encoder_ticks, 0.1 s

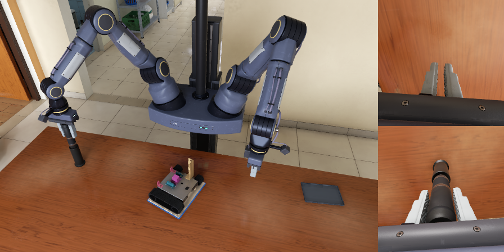R joints 12 28 -29 92 -4 51 -34, 417 -473 178, 0 -1 -100, 0 -100 1, 37. L joints 14 28 0 111 -30 40 -90, 411 302 133, 0 0 -100, 99 -16 0, 9. Torso joints 536. Base. Camera 1143 244 915, -76 -20 -62, -24 97 -1
2181,2363,1718,3094,2001,2629,1659,37,2203,2364,2047,3314,1702,2504,1025,9,536,0,0,2048

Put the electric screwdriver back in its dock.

2182,2365,1718,3091,2002,2631,1658,50,2203,2364,2047,3314,1703,2505,1025,10,536,0,0,2048
